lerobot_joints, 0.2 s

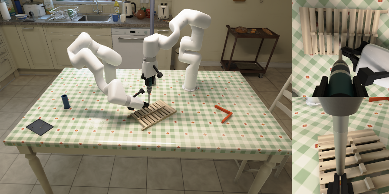R joints -40 49 61 129 26 42 -124, 403 -28 65, -41 76 -50, 88 47 0, 2. L joints 28 -1 17 114 0 66 88, 391 -4 247, 0 0 -100, 67 -74 0, 34. Camera 1507 12 891, -82 -3 -57, -4 100 1
{"right_j1.pos": -40.1, "right_j2.pos": 48.6, "right_j3.pos": 61.0, "right_j4.pos": 128.6, "right_j5.pos": 25.6, "right_j6.pos": 42.1, "right_j7.pos": -123.9, "right_grip.pos": 2, "left_j1.pos": 27.9, "left_j2.pos": -0.6, "left_j3.pos": 17.3, "left_j4.pos": 114.5, "left_j5.pos": 0.3, "left_j6.pos": 66.1, "left_j7.pos": 87.5, "left_grip.pos": 39}

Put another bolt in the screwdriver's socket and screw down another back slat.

{"right_j1.pos": -40.1, "right_j2.pos": 48.7, "right_j3.pos": 60.9, "right_j4.pos": 128.6, "right_j5.pos": 25.6, "right_j6.pos": 42.0, "right_j7.pos": -123.9, "right_grip.pos": 0, "left_j1.pos": 27.8, "left_j2.pos": -0.7, "left_j3.pos": 17.3, "left_j4.pos": 114.4, "left_j5.pos": 0.4, "left_j6.pos": 66.3, "left_j7.pos": 87.4, "left_grip.pos": 0}
